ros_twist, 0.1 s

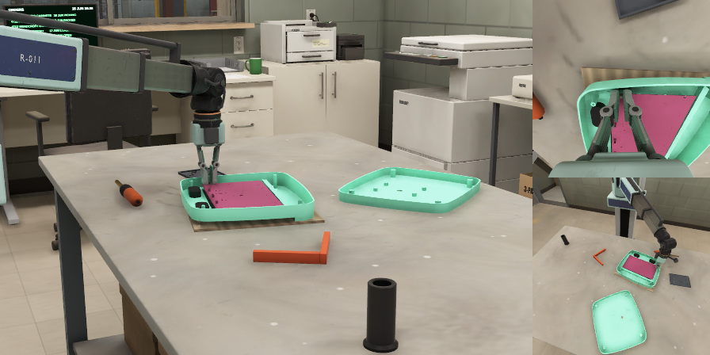R 661 454 44, 0 0 -100, 99 -13 0, 6. Base. Camera 56 -1239 473, 40 89 -23, 91 -41 -1

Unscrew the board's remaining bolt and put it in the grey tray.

twist: {linear: {x: -0.002, y: 0.003, z: 0.000}, angular: {x: -0.03, y: 0.03, z: 1.76}}
gripper: {position: 0.006}
cmd_vel: {linear: {x: 0.000, y: 0.000}, angular: {z: 0.00}}
